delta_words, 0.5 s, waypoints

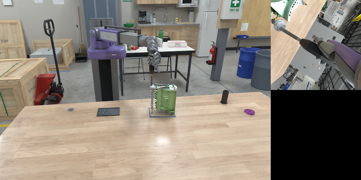R 62 316 1023, -65 30 -70, 75 11 -65, 0, tips 65 96 79, 21 42 87, 5 33 80, -11 29 74, -28 36 70. Base. Camera 659, -1 42 91, 100 1 0

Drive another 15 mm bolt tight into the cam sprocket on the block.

R left 2 up 1 away 2 tipaway 0t499499501i500499496m500500495r500500495l500500498 B500500500
